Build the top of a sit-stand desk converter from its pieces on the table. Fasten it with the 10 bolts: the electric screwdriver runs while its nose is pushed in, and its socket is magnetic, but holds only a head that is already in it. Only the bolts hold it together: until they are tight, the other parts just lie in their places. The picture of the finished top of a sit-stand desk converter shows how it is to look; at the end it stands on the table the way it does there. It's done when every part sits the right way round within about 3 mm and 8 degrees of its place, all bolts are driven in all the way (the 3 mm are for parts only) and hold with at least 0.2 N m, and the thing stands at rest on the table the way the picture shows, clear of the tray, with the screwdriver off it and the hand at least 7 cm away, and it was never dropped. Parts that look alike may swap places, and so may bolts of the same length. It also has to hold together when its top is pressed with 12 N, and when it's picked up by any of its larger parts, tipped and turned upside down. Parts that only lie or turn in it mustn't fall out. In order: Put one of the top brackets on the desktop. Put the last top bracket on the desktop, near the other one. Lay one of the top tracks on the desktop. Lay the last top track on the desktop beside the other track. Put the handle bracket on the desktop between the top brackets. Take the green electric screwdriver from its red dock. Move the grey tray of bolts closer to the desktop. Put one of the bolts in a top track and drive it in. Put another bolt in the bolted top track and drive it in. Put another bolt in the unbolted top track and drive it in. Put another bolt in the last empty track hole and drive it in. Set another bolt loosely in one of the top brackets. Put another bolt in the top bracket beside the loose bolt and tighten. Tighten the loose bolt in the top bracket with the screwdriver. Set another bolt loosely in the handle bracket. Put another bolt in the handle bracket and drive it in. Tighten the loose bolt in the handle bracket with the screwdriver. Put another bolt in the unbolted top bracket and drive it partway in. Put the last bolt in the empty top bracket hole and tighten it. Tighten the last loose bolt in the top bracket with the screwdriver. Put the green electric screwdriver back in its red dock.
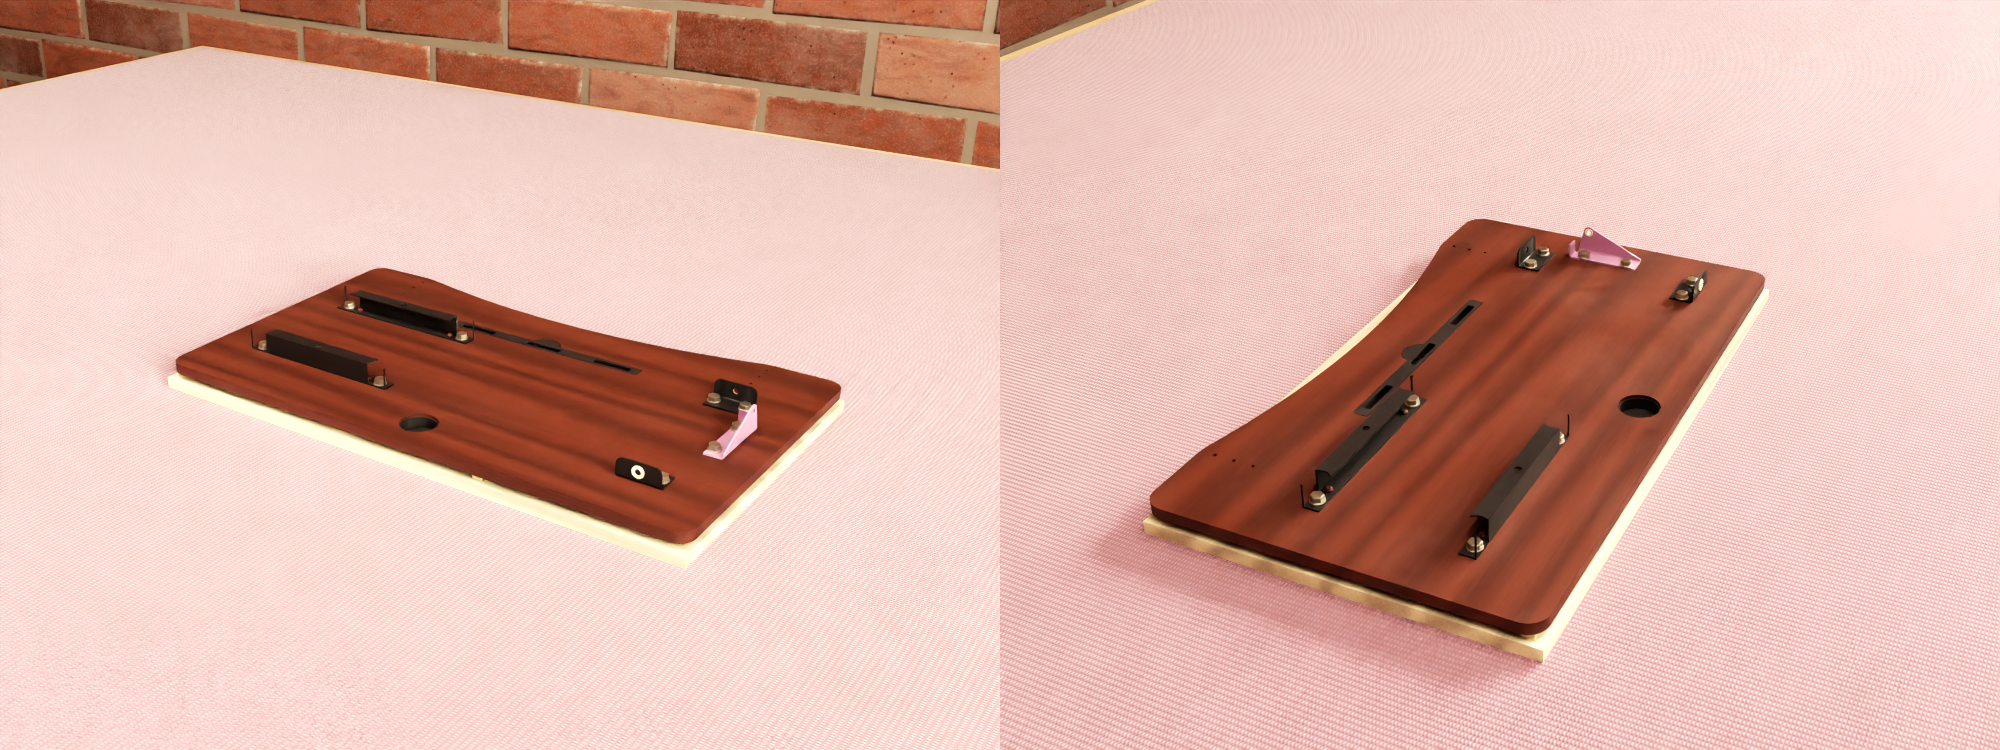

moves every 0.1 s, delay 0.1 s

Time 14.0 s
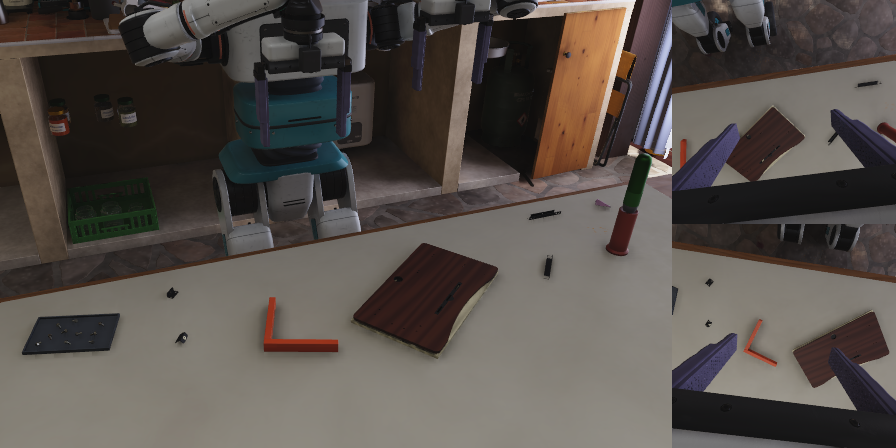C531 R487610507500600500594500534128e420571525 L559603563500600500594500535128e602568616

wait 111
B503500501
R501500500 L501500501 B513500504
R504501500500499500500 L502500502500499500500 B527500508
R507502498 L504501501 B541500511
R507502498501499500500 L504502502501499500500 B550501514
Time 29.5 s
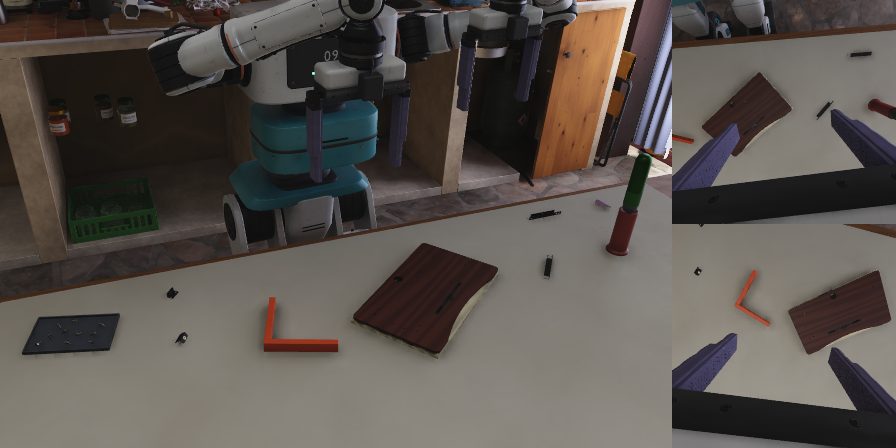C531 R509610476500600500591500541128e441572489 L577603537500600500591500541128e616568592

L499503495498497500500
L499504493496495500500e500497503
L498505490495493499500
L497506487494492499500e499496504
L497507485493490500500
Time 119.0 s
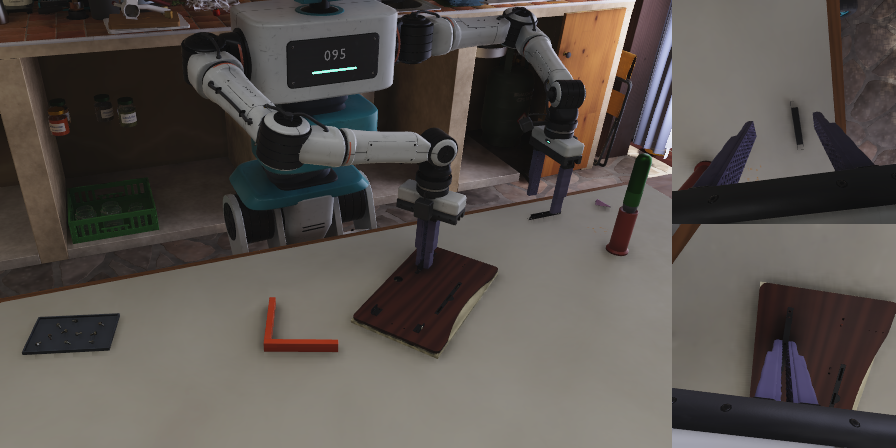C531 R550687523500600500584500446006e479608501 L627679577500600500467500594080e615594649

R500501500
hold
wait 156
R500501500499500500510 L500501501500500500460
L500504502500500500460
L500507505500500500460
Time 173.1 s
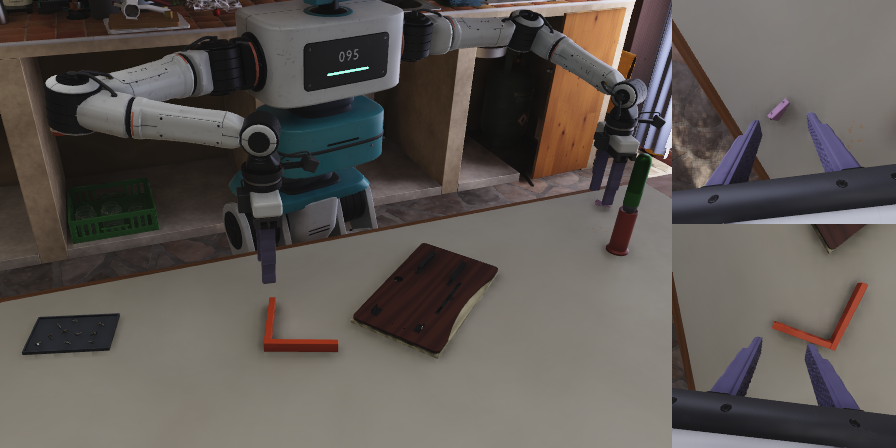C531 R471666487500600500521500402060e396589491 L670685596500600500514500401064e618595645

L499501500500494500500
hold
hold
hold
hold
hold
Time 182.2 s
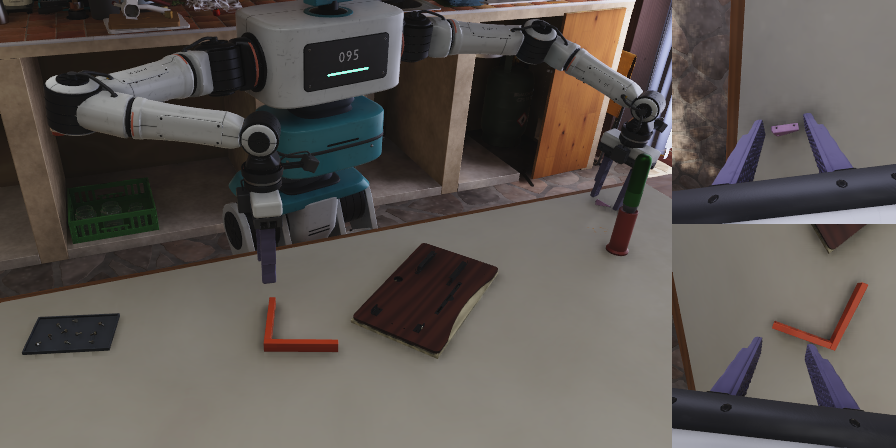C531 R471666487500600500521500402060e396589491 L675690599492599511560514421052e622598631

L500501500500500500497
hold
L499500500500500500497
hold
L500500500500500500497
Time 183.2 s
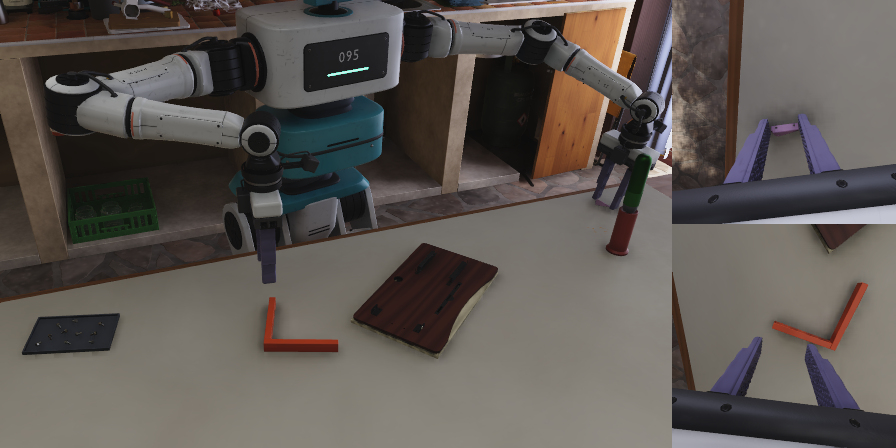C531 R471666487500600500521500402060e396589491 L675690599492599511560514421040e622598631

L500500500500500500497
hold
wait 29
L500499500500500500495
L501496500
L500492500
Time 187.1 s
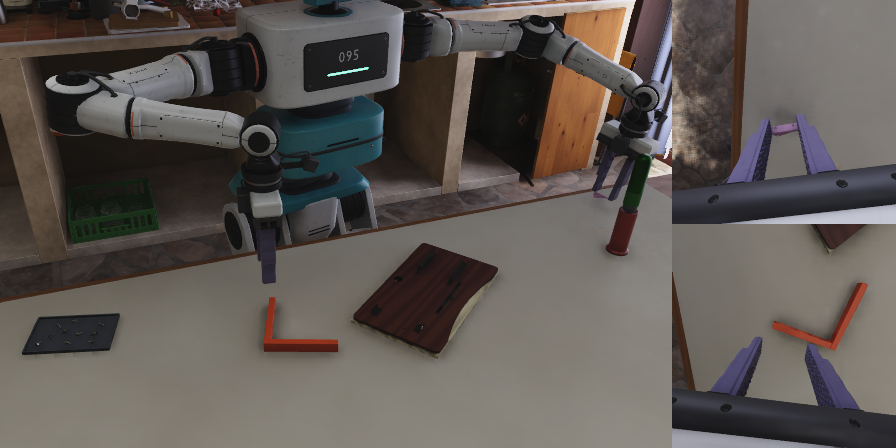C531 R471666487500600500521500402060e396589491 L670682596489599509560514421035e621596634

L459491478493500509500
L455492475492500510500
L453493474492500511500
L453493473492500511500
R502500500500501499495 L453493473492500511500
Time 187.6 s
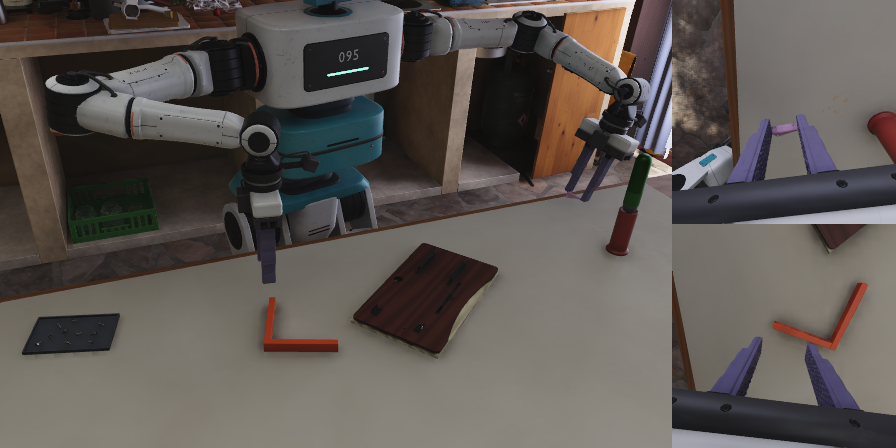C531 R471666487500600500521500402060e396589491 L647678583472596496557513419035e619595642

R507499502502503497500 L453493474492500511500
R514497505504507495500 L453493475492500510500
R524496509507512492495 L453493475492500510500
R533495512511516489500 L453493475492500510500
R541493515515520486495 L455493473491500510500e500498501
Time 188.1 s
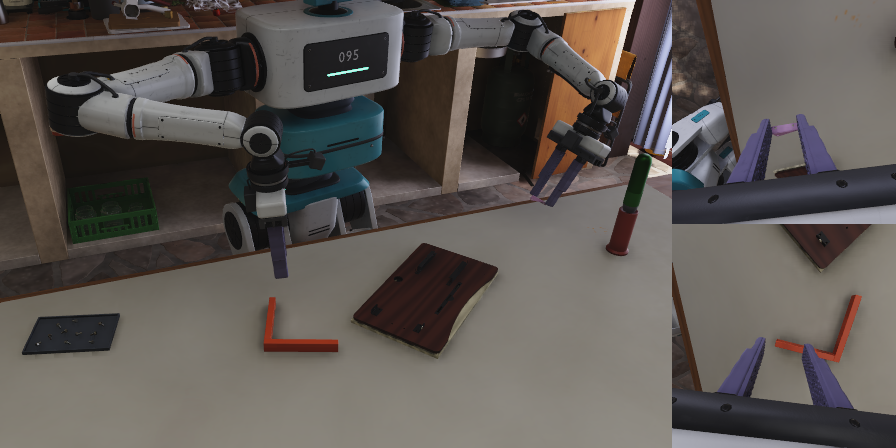C531 R479665490510599508507507401052e397590491 L620674570455588483555512417035e618595646

R547492516518522484500 L456492471491500510500
R550491517519522484495 L458492468491500510500
R550491517521522485500 L460492466491499510500
R550489517524521487495 L461492466491499510500
R550488516525520488500 L462492465491500510500
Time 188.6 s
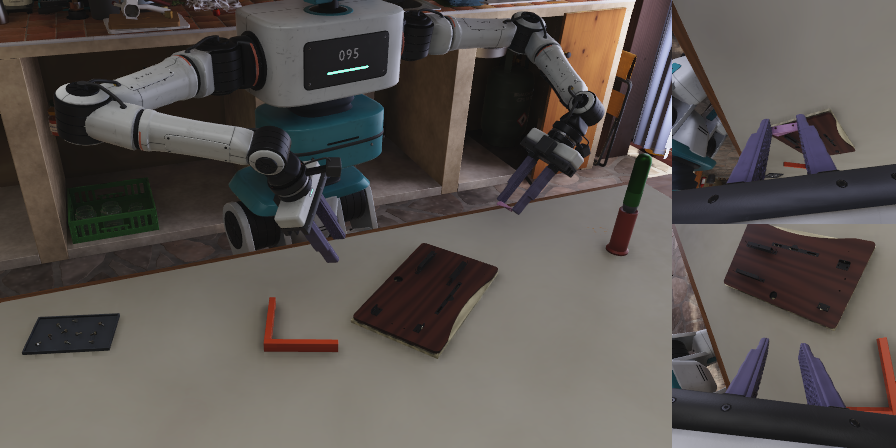C531 R508660499547582532472549417037e403593487 L594669551439572468553508416035e619596642

R550488516526519488495e515511492 L462492464491499509500e506503482
R549488516528517489500 L462491465491499509500
R547488516528515490495 L462491465491499509500
R544490515526513492500 L462492465491499509500
R539494514521510494495 L463491465491499509500
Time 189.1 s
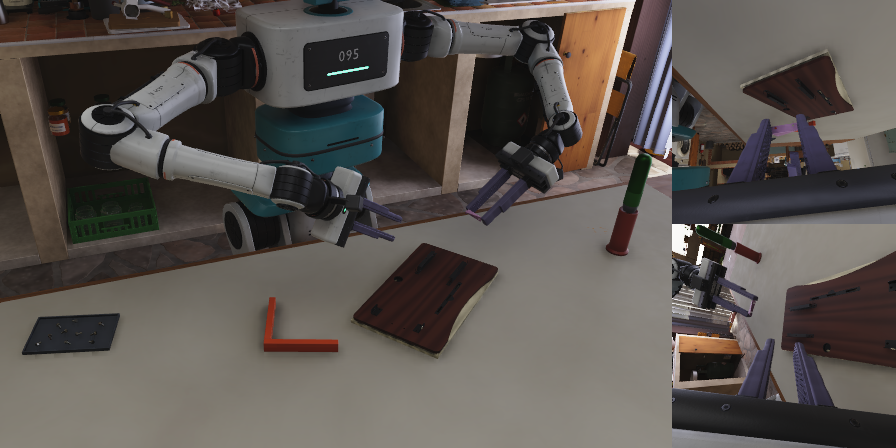C531 R532654507571553547465584458027e411600483 L574665534428556459553505415035e621599633

R533497514515507495500 L464492467491499508500
R525501512509504496495 L468493471492499507500
R517503509505502498500 L474494477494499506500
R510503506502501499495 L482495484496499505500
R506502504 L489497490497499503500
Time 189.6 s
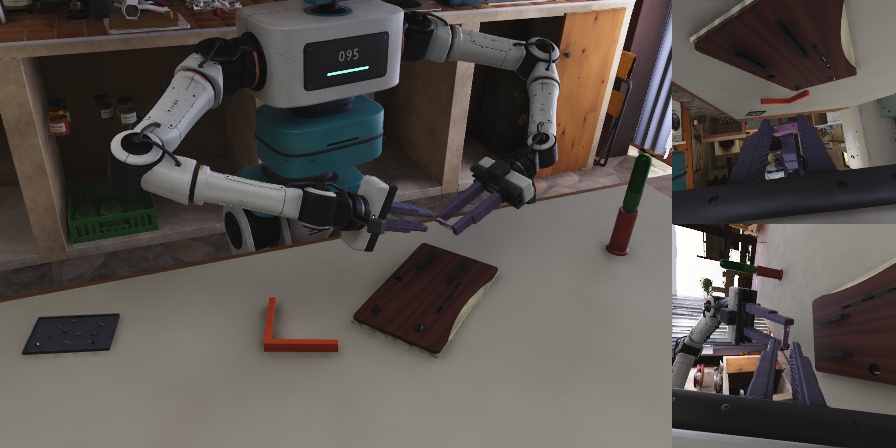C531 R547654513578537550468593480012e422610480 L556660518422539451553501415035e622607620

R502502502 L496499495
hold
L500500500
R500500500
R500500500500500500503
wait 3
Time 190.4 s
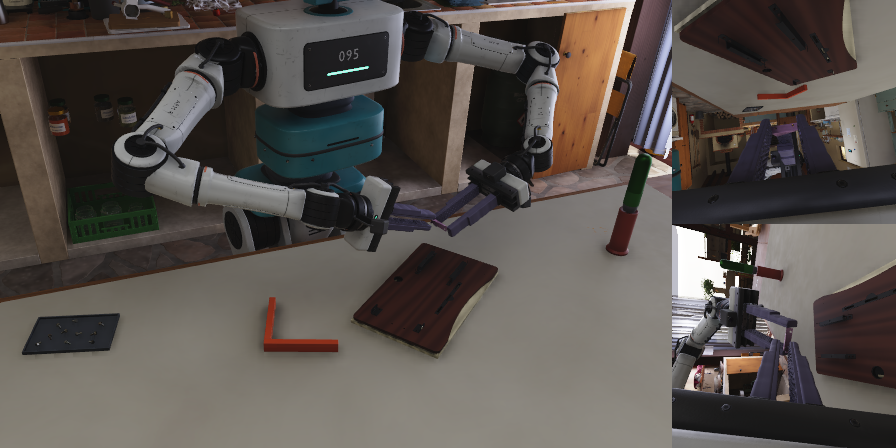C531 R548654514578537550469593480012e422611480 L555660517422537450554500416035e622608619

R500500500500500500503
R500500500500500500495
hold
hold
hold
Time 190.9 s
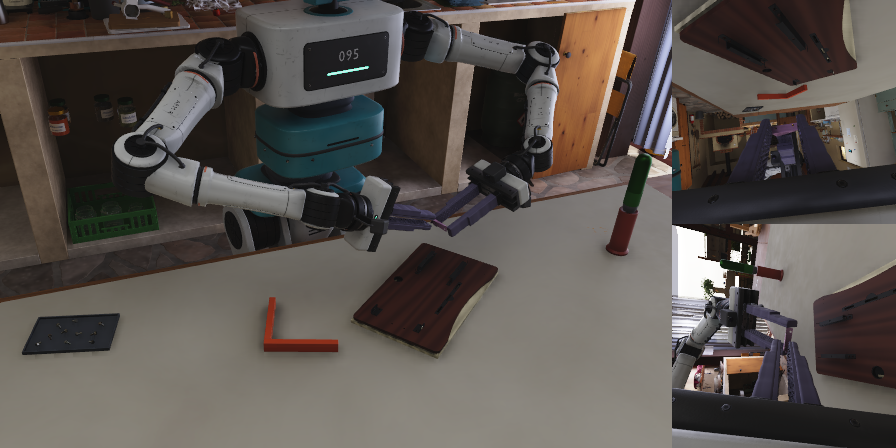C531 R548654514578537550469593480010e422611480 L555660517422537450554500416035e622608619

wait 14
R501501500
R502501501501499499500
R503502502502499498500
R505503503502499498500
R506503504501499498500
R507503504501500498500
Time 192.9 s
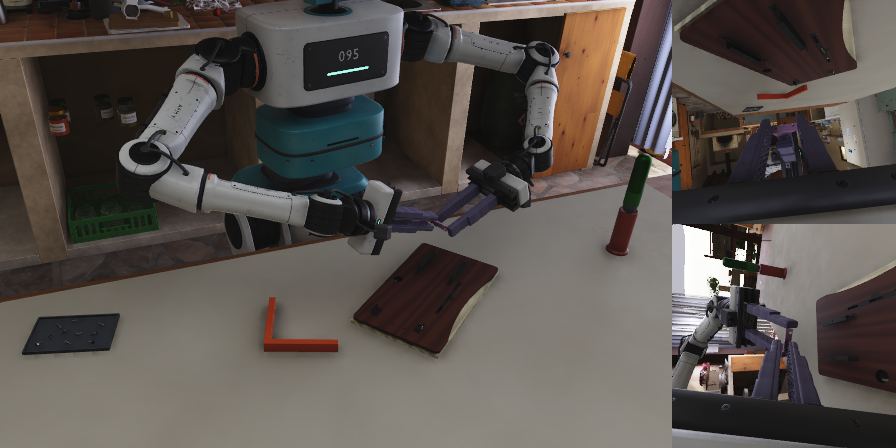C531 R550656515578534552471594482010e424614481 L555660517422537450554500416035e622608619

R506503504501500499500
R505502503
R504502502
hold
R501501501
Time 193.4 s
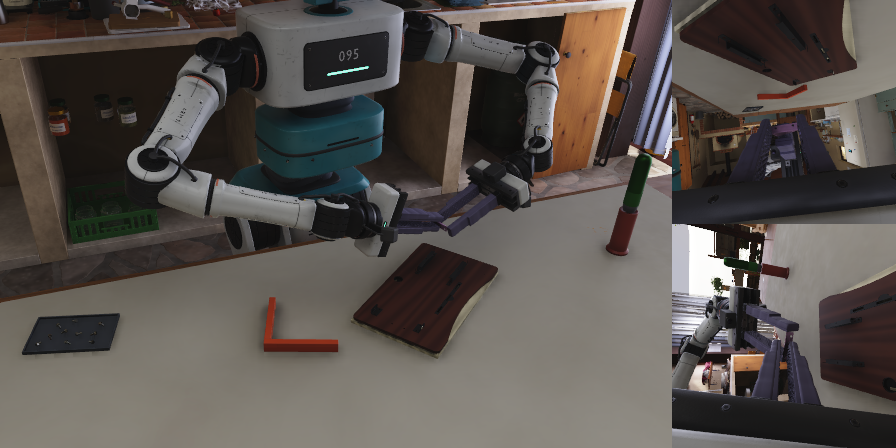C531 R553657516579533552473595482010e426616481 L555660517422537450554500416035e622608619

R501500501500500500497
R501500501
R500500500500500500508
R500500500500500500497
hold
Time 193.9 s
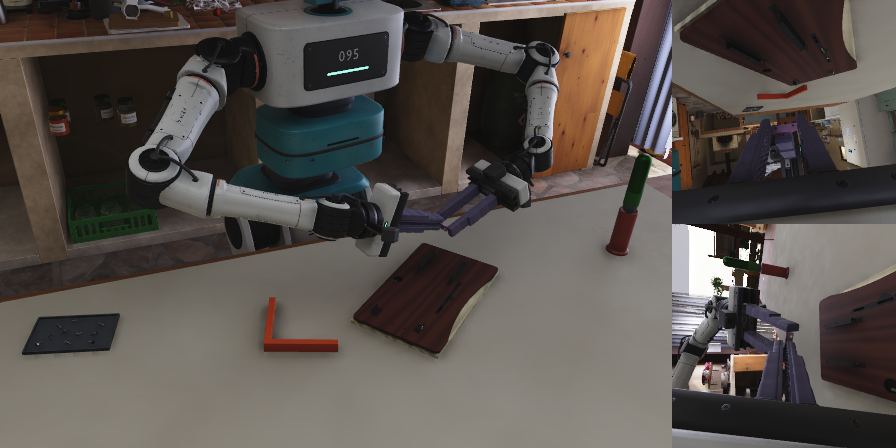C531 R553657517579533552473595482004e427616481 L555660517422537450554500416035e622608619

hold
R500500500500500500497
hold
hold
hold
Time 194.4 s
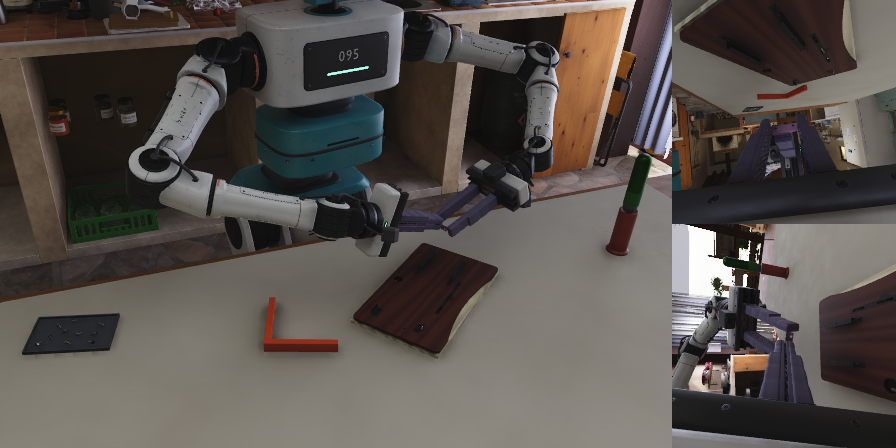C531 R553657517579533552472595483001e427616481 L555660517422537450554500416035e622608619

R500500500500500500497
hold
hold
R500500500500500500508
hold
R500500500500500500490
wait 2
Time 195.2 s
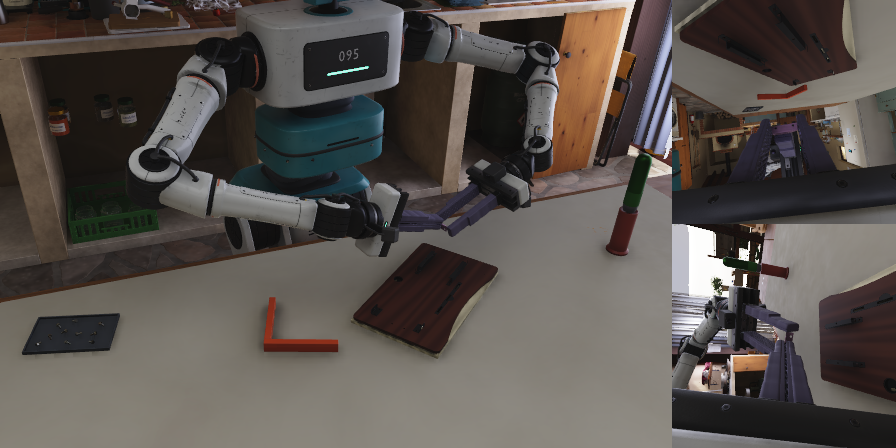C531 R553657517579533552472594483001e427616481 L555660517422537450554500416035e622608619

R500500500500500500508
R500500500500500500490
hold
hold
hold
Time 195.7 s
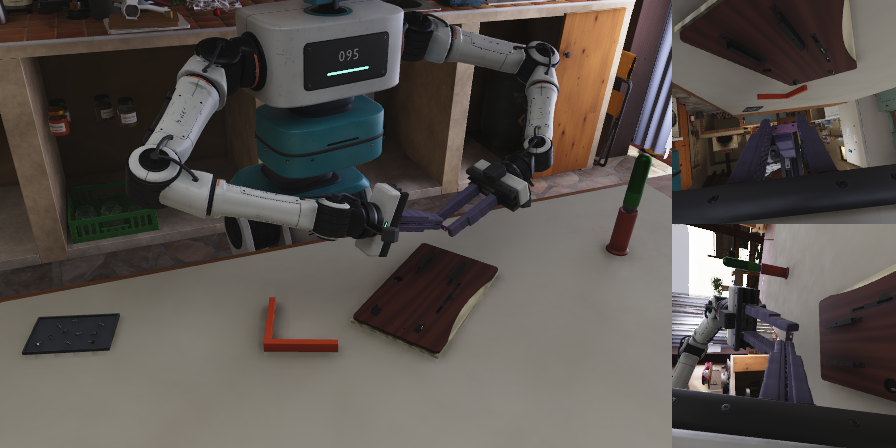C531 R553657517579533552472594483001e427616481 L555660517422537450554500416035e622608619

hold
hold
hold
hold
hold
hold
hold
L500500500500500500515
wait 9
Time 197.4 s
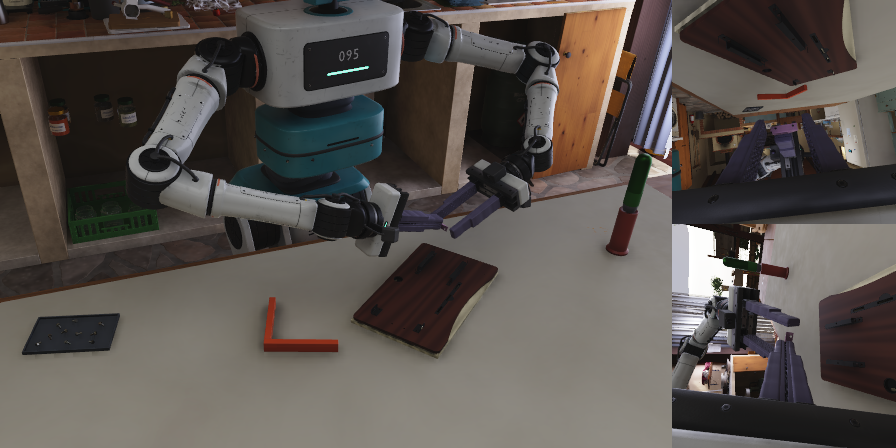C531 R553657517579533552472594483001e427616481 L555660517422537450554500416050e622608619

hold
L503498502
L506497504
L510495507
L515493511499501498500
L522491517499502495500
R500500499499500499500 L527489522499503491530
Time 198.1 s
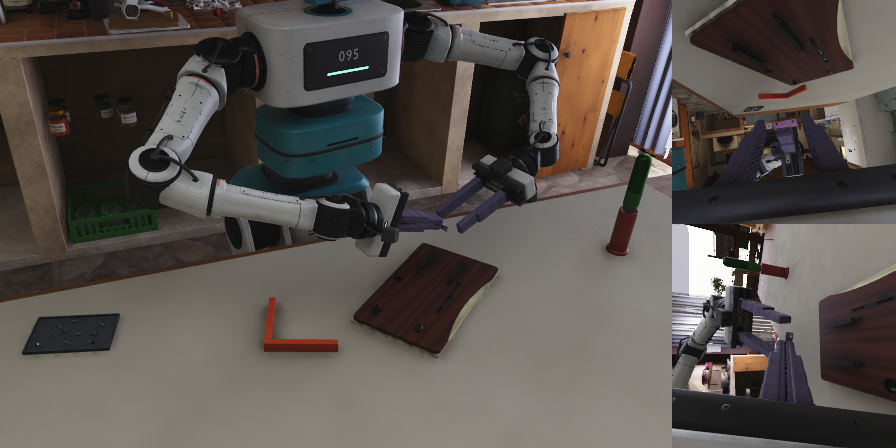C531 R553657517579533552472594483001e427616481 L561657521422539450553498415050e622604626

R499501498495498498500 L530488527498505487500
R498503496490496498500 L533488531498506484500
R497504493484493496500 L535489534498508482500
R496505490477490494500 L536489535498509482500
R495507488471487493500e504484494 L536489536498510482500
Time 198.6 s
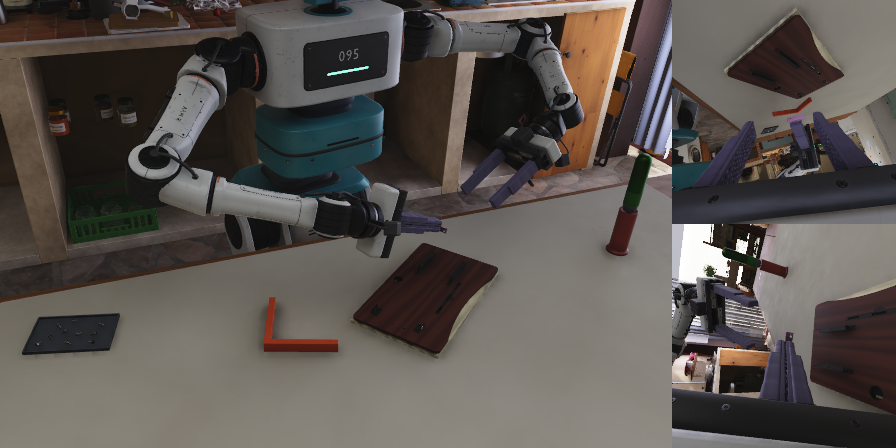C531 R552658514576539552480590462001e427614480 L579651537431558456541481411080e619596641

R494508486467484492500 L536489536498510481500e492490522
R493509485467482493500 L537489535499511481500
R493509484467480493500 L538488533500512482500
R493510484468478494500 L540489527501512482500
R494509483469477494500 L541488519501513482500
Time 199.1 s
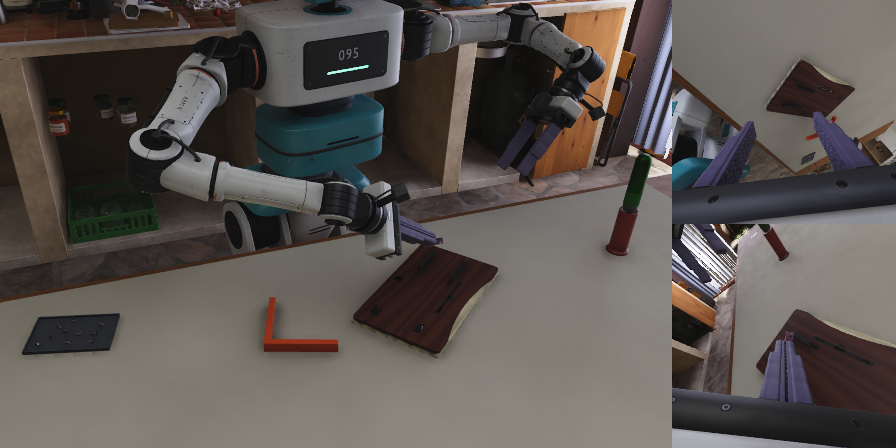C531 R548663507567558546508556418001e430607478 L598645554446576465516469406080e616592651

R494508483470476494500 L544487508502513483500
R493508484471475495500 L548486499503514484500
R492508483472473497500 L549486492503514484500
R492508484473472498500 L550487488503514484500e512489462
R493508484474471498500 L550487487504515484500
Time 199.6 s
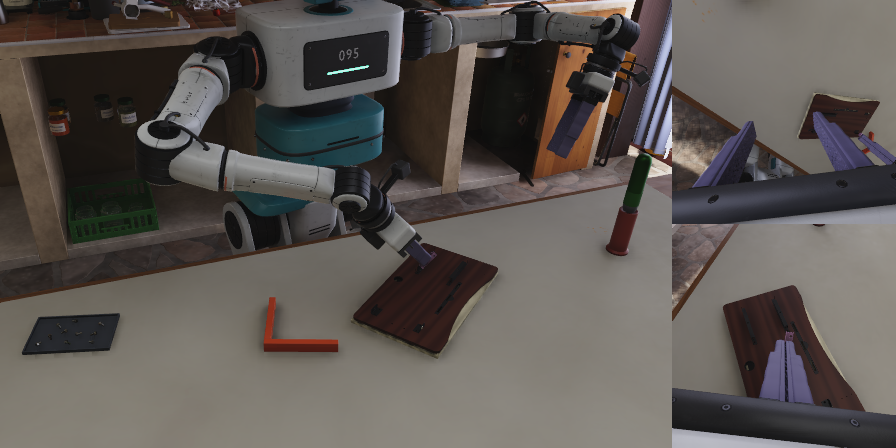C531 R544668497552578535558498419001e436601476 L626637557468592480479472406080e621589637

R492508484476469498500 L550486487505515484500
R492508484477468500500 L551487487505515484500
R493506483478468501500 L549486487506515485500
R492507484480467501500 L543488488506513487500
R492507483481465502500 L536490489505511489500
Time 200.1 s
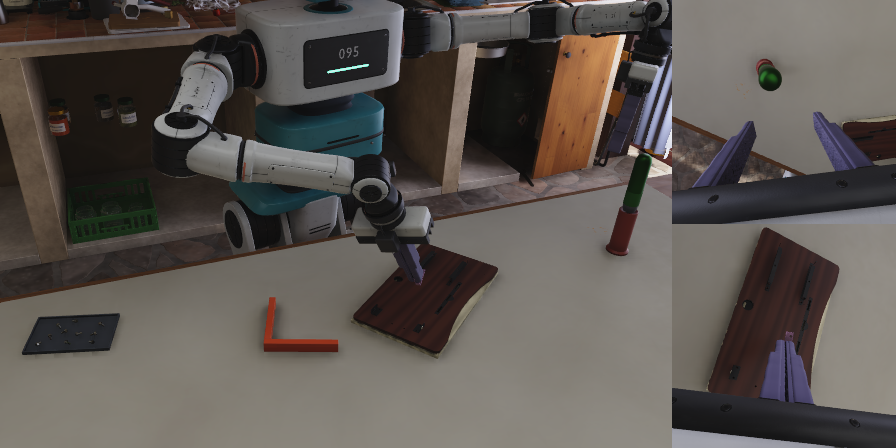C531 R540671489536590524590473467001e442599475 L651630551488599493451488414080e623584618

R492506483482465503500 L526493492504508492500
R492506484483465505500 L517496495502505495500
R492507484485464506500e519491501 L509498497501503497500
R493506483487464506500 Le498496498
R492506484489465507500
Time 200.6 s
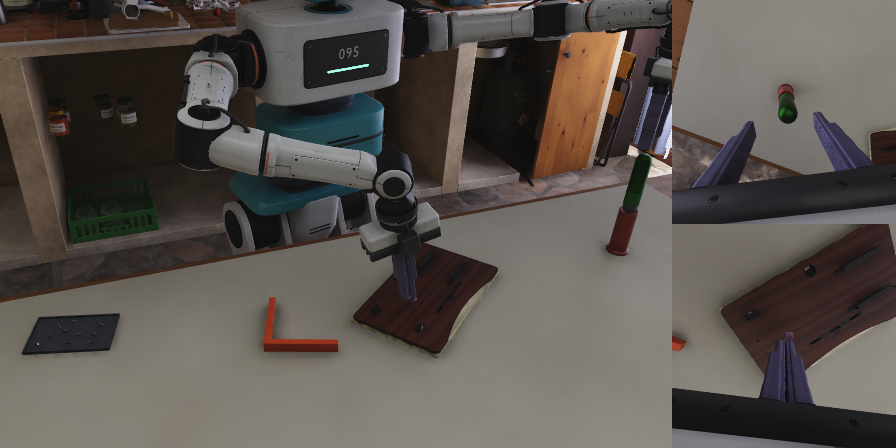C531 R535675480516598512590480540001e451595475 L663626548499600500439500421080e622580606

R493507486490468507500
R495509489493475506500
R496511492495482505500
R498512496497490502500
R499511499499496501500
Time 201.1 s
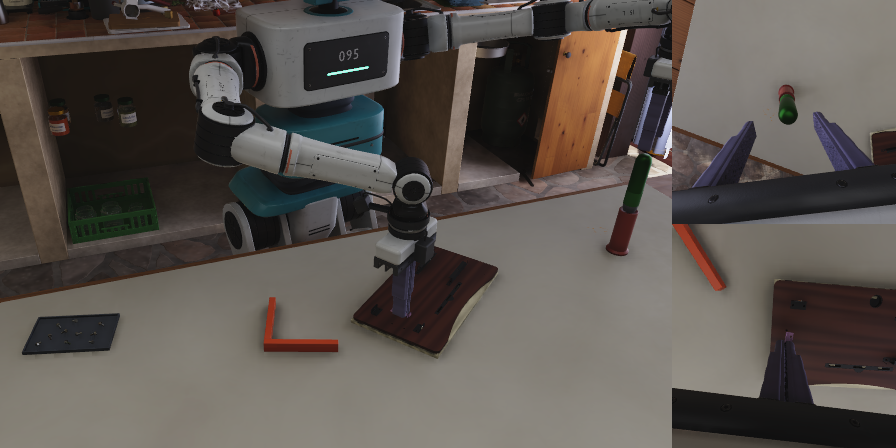C531 R532679473501600501557499582001e458595477 L663626547500600500439500421080e621579606

R499509499
R500505499
R500502500
hold
R500500500
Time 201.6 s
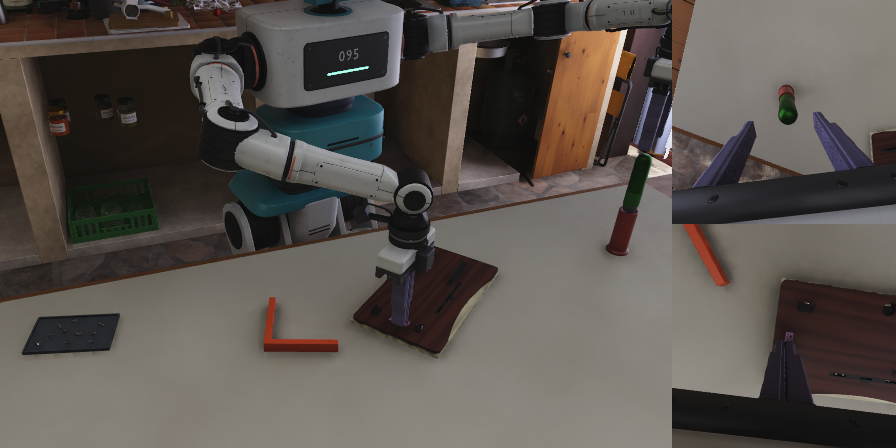C531 R532683472500600500554500584001e459597477 L663626547500600500439500421080e621579606

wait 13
R500501500
R500502500
R500503500
R500503500
R500504500
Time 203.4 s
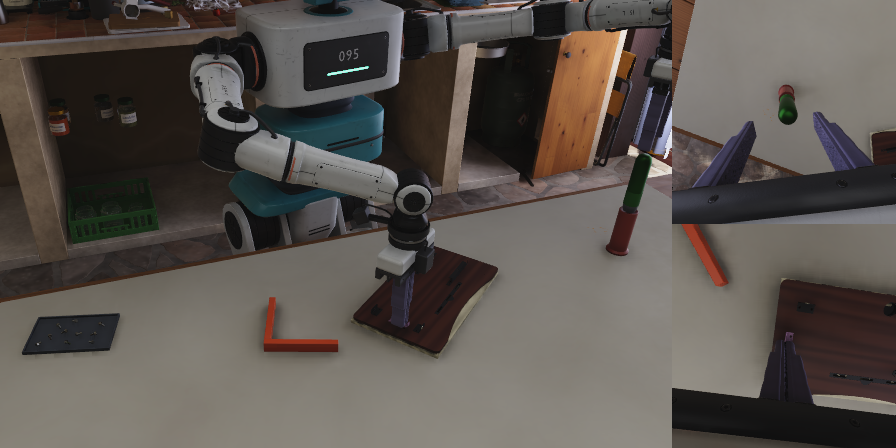C531 R532684472500600500554500584001e459597477 L663626547500600500439500421080e621579606

R500504500
R500503500
R500502500
R500502500
hold
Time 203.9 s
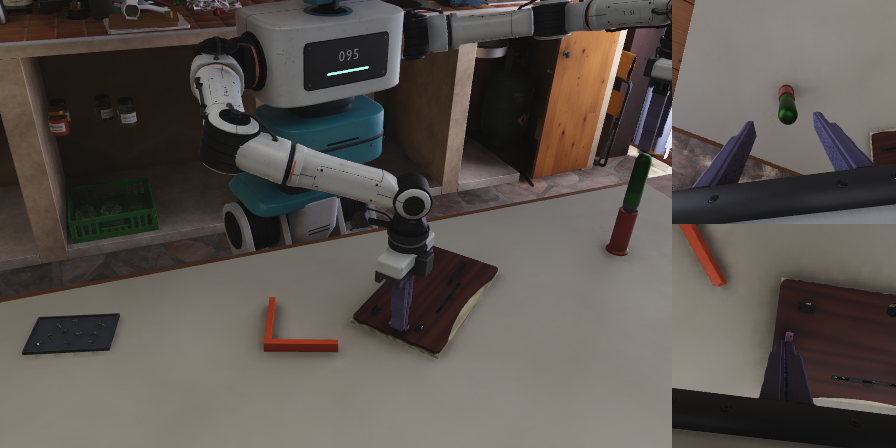C531 R532686472500600500554500584001e460598477 L663626547500600500439500421080e621579606

R500502500
hold
hold
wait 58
L499503499
L499506498
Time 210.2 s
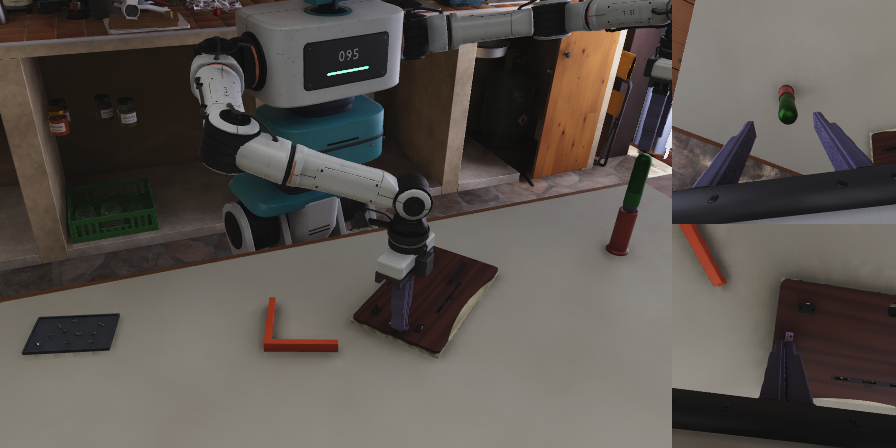C531 R532686472500600500554500584001e460598477 L663626547500600500439500421080e621579606

R500501500 L499512497
R500501500500500500514 L498519497
R500501500500500500509 L498525498
L499529499
L500531500
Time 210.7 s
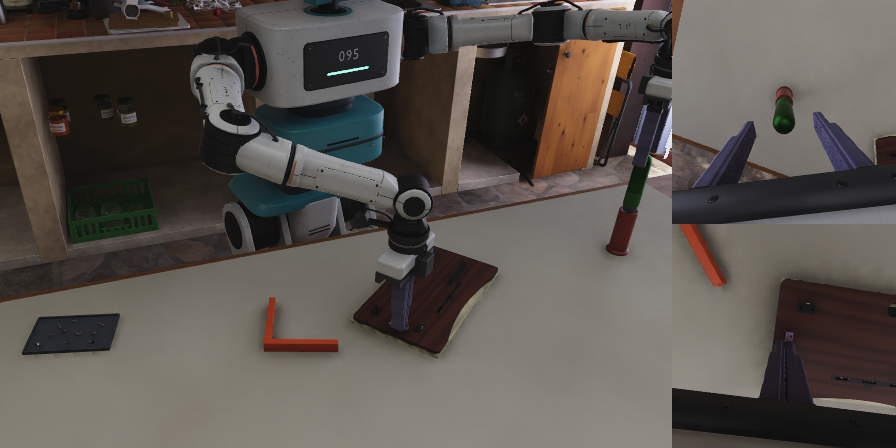C531 R532686472500600500554500584001e460598477 L662636546500600500439500421080e622582607

R500500500 L500531500
R500497500 L500528500
R499494500 L500524500
R498489501500501500500 L500519500
R496485501500505500540 L500514500
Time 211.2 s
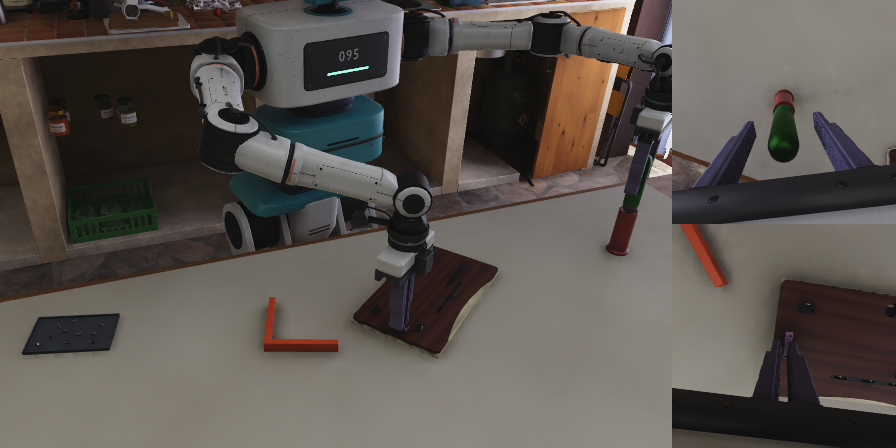C531 R531684472500600500555500584009e459597477 L662652546500600500439500421080e623589610

R490483502500512500540 L500510501
R483483504500519500540e481486496 L500508500
R474486505500528500540 L500505500
R468490507500535500538 L500503500500500500460
R465493508500539500500 L500501500500500500460
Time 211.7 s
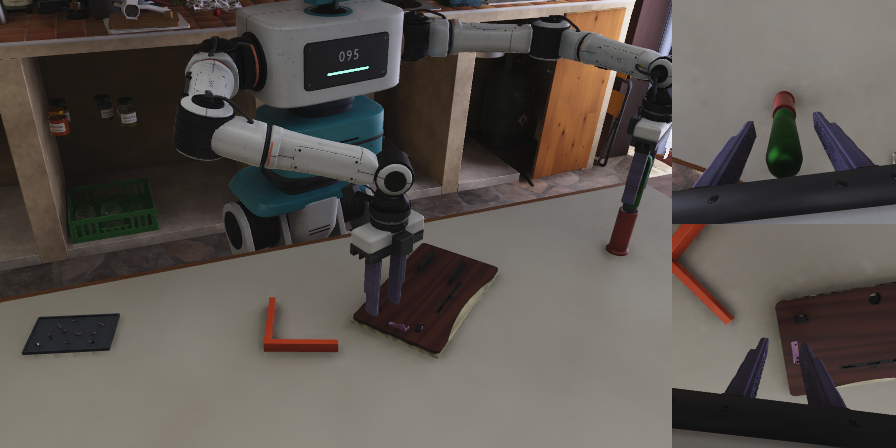C531 R520675475500600499585500553060e447591475 L662656546500600500439500421080e623591610

R464494508501540500500 L500500500500500500460
R464493508501541501500
R463493509501541501500 L500500500500500500460
R463494509501541500500e464494506 L500500500500500500460
R462494509501541500500
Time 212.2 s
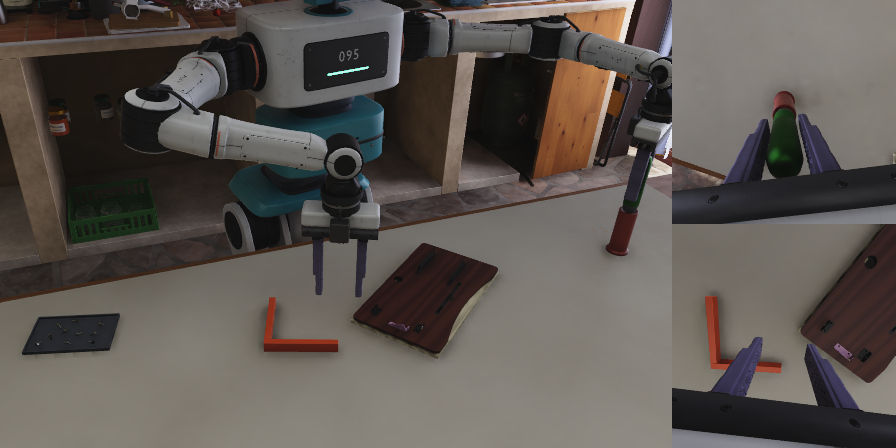C531 R502672479500600499599500485059e430590476 L662656546500600500439500421040e623591610

R462494509501541501500
R463495508501541501500
R465494507500541500500
R466493508500539501500
R469494507501534501500
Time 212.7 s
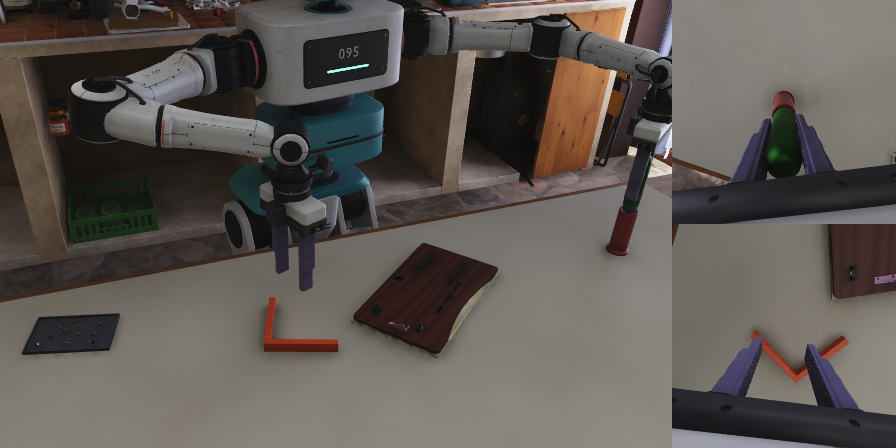C531 R480668485500600499553499415059e405589485 L662656546500600500439500421032e623590610

R475496506501529500500
R482497504500521500500
R489498503500512501500
R495499501500505501500
hold
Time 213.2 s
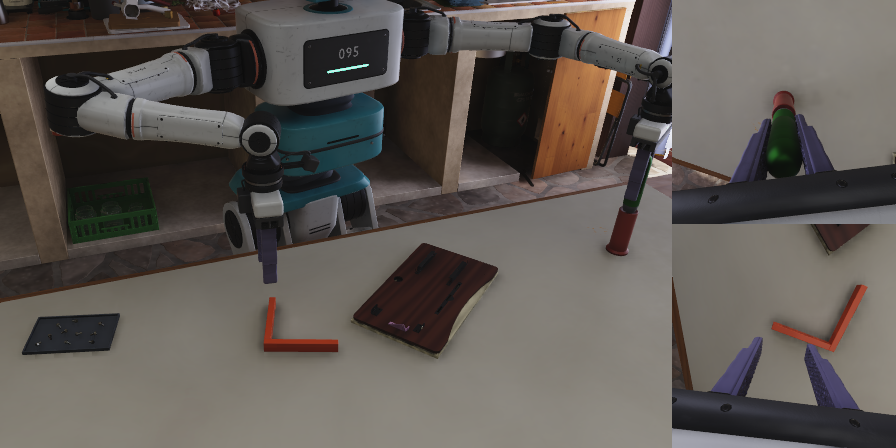C531 R471666487500600499522499402059e397590491 L662656546500600500439500421032e623590610

hold
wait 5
R499500500500500500540
R494501499500501500540 L501498500
R486502498500501500540 L501494500
R476503496500501500540 L501488500
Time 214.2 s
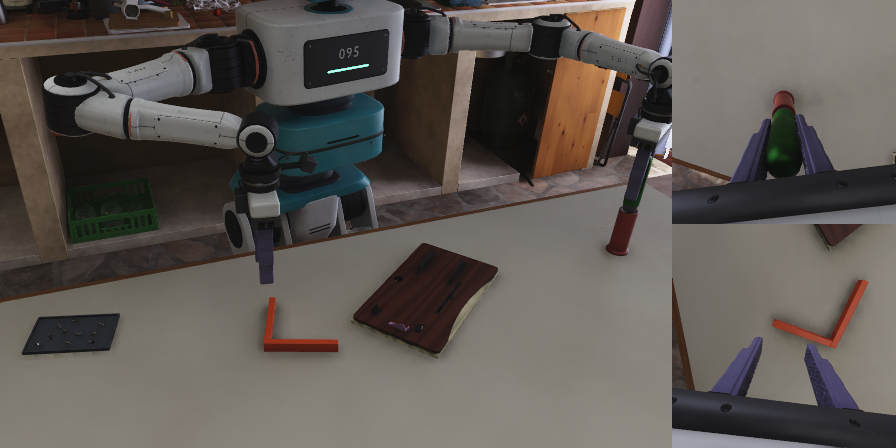C531 R468667487500600499521500402074e394590494 L662656546499600500439500421032e623590610

R467504493500502500540 L500481500
R459505491500502500520 L499472500
R453506490500502500500 L499464499
R450506489500502500500 L499456499
R450506489500502501500 L498453499
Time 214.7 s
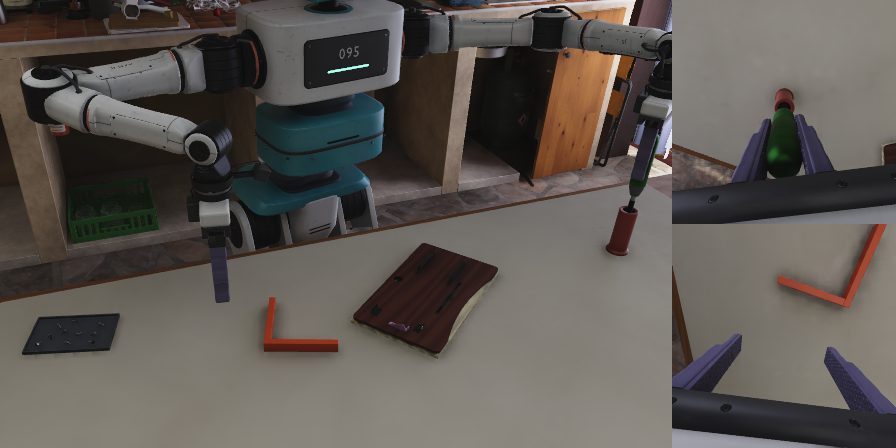C531 R445670482500600500517500402116e377593514 L663639546500600500439500421032e622584608

R450506490500502501500e480504538 L492457497
R451506490500503501500 L483466493
R451506491 L472478489
R451506490500502500500e490503530 L463487485e500493503
R451507490500503500500 L456496482
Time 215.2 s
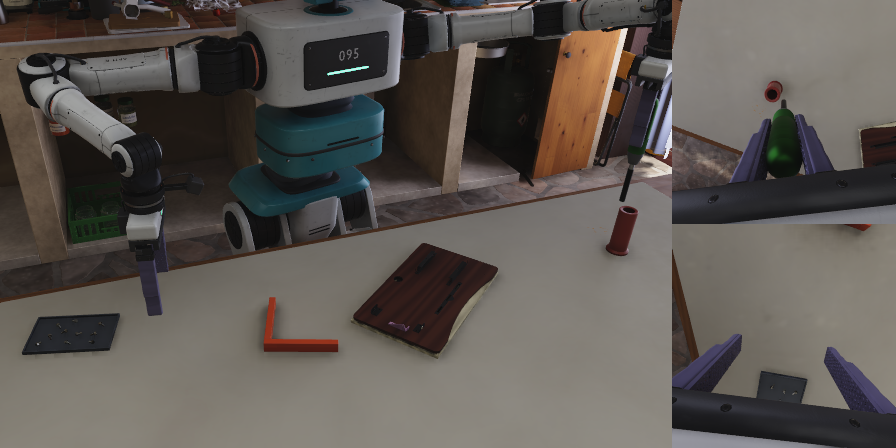C531 R417673477500600500513500401116e369594533 L651623542501600500439500421032e622578607

R451507490 L454500481
R451507491500502501500e496501517 L457502483
R453506490499503501500 L463500485e499499494
R458505491e499502508 L474499489
R465504493500501501500 L484499493
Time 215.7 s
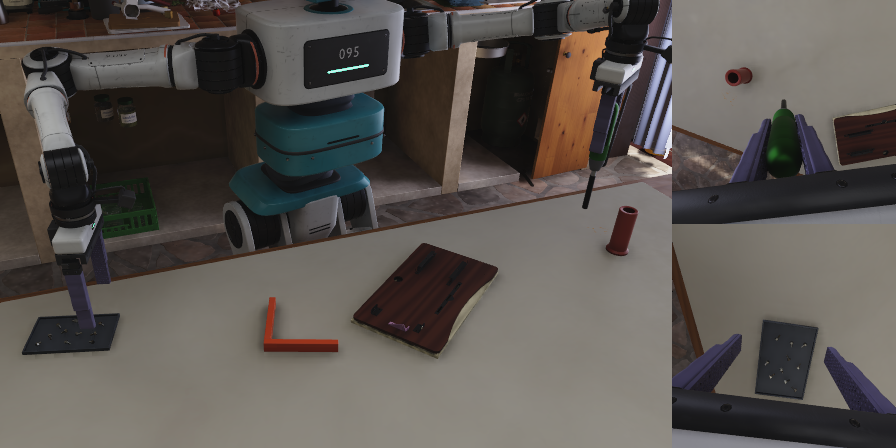C531 R391677472500600500509500400116e367594542 L629624533501600500439500421032e621578605

R476504496500501501500 L492501497
R485501497
R492501499
R498500499
R500500500500501500500
